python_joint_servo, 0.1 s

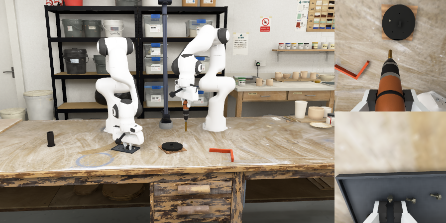R joints 11 21 3 154 -11 5 -125, 434 -251 15, 0 0 -100, -50 -86 0, 8. L joints 8 -12 27 140 7 51 -36, 434 94 272, 0 0 -100, -91 -41 0, 32. Camera 2013 -113 618, -97 6 -24, 6 100 0
right.servo_j([0.189, 0.370, 0.050, 2.695, -0.198, 0.081, -2.183])
right.gripper.move(0.008)
left.servo_j([0.131, -0.209, 0.480, 2.445, 0.126, 0.885, -0.626])
left.gripper.move(0.032)

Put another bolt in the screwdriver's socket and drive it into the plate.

right.servo_j([0.189, 0.370, 0.049, 2.695, -0.198, 0.080, -2.183])
right.gripper.move(0.009)
left.servo_j([0.132, -0.211, 0.479, 2.445, 0.127, 0.886, -0.627])
left.gripper.move(0.000)
